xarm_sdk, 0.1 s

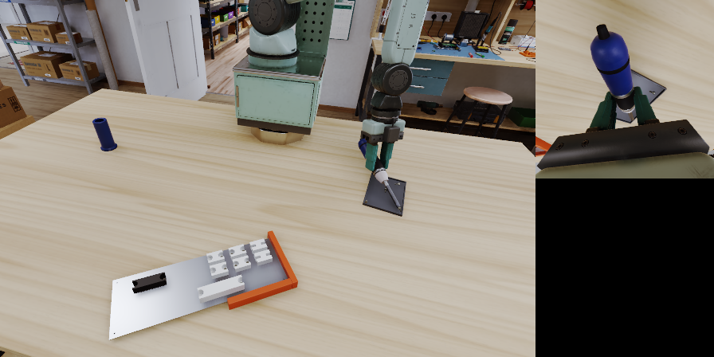R 209 318 816, 18 10 -98, -48 88 0, 32. Camera 897 161 1247, -77 -16 -61, -23 97 3
arm.set_servo_cartesian([209.2, 318.4, 815.9, -179.9, 11.8, -151.4])
arm.set_gripper_position(293)

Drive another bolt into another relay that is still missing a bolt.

arm.set_servo_cartesian([205.7, 330.2, 814.8, -179.8, 11.2, -157.2])
arm.set_gripper_position(4)
